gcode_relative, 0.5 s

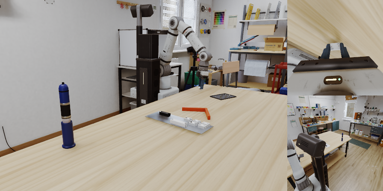R -16 -395 792, -6 6 -100, -72 -70 0, 31. Base. Camera -1533 -1088 1147, 75 61 -25, 63 -77 0

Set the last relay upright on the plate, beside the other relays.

G91 G1 X3.9 Y-3.3 Z-4.5 A21.9 B19.6 C4.1 S24.1
